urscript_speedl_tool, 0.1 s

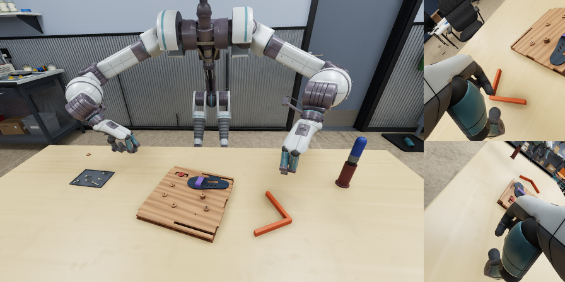R -400 475 696, 0 100 -1, 98 0 -21, 16, tips 24 33 134, 26 83 135, 9 54 93. L 244 416 492, 0 100 1, 57 -1 82, 16, tips 24 -33 133, 26 -84 135, 9 -54 93. Base. Camera 550, -2 52 85, 100 3 0

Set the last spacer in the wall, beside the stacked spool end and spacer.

speedl(in_tool([0.022, -0.223, -0.004, 0.07, -0.03, 0.03]), a=5) # right
rq_move(221) # right
set_thumb([0.000, 0.000, 0.000]) # right
set_index([0.000, 0.000, 0.000]) # right
set_middle([0.000, 0.000, 0.000]) # right
speedl(in_tool([0.000, 0.000, 0.000, 0.00, 0.00, 0.00]), a=5) # left
rq_move(222) # left
set_thumb([0.000, 0.000, 0.000]) # left
set_index([0.000, 0.000, 0.000]) # left
set_middle([0.000, 0.000, 0.000]) # left
set_base([0.000, 0.000, 0.00])
